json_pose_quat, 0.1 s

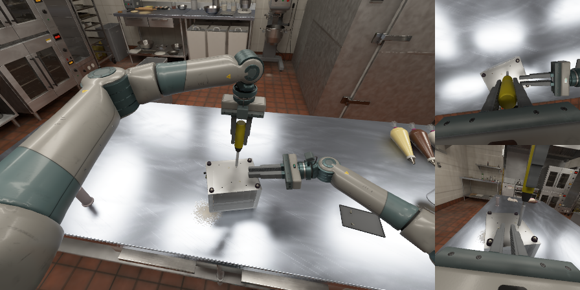R 597 -48 183, 0 97 -24, 100 0 0, 15. L 638 11 302, 0 0 -100, 0 -100 0, 32. Camera 139 11 751, 71 11 -69, 15 -99 0
{"right": {"position": [0.597, -0.048, 0.183], "rotation": [0.438, -0.557, -0.557, -0.433], "gripper": 0.015}, "left": {"position": [0.638, 0.011, 0.302], "rotation": [0.001, -1.000, 0.000, 0.000], "gripper": 0.032}}

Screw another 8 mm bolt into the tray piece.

{"right": {"rotation": [0.436, -0.557, -0.558, -0.433]}, "left": {"position": [0.639, 0.011, 0.301], "gripper": 0.023}}
